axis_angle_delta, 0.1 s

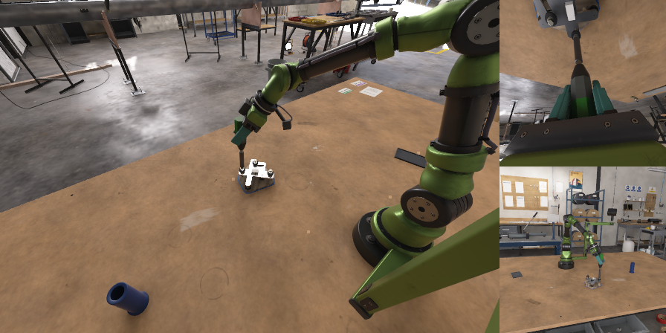R 460 192 203, 38 41 -83, -74 67 -1, 38. Camera 46 452 550, 57 -42 -70, -59 -80 0

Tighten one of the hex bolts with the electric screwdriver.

position: 0.0 0.0 -0.4; gripper: 3.2
